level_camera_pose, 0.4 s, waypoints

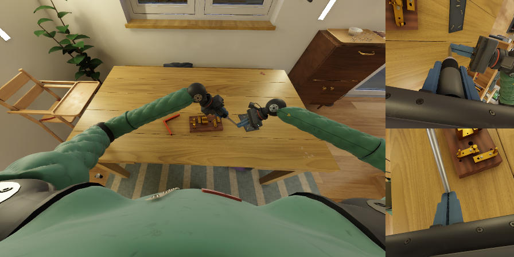R 281 646 436, -62 79 2, 5 1 100, 2. L 164 547 441, 71 70 -3, 70 -71 -3, 31. Camera 764, 0 84 54, 100 0 0
R570661359438579502505501600002 L541637360571570497570429497031

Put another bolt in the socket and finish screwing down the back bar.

R570661359438578502505501600013 L541637360571570498570429497021
